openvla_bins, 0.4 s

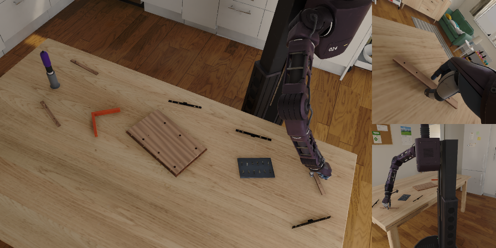R 550 213 1389, -6 61 79, 99 -8 14, 14, tips 13 20 104, 13 58 106, 5 36 62, -8 33 55, -18 33 50. Base. Camera 1208, 6 -62 -79

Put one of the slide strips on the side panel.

128 128 128 128 128 128 13 128 134 128 128 121 127 128 128 128 128 128 128 128 128 128 128 128 128
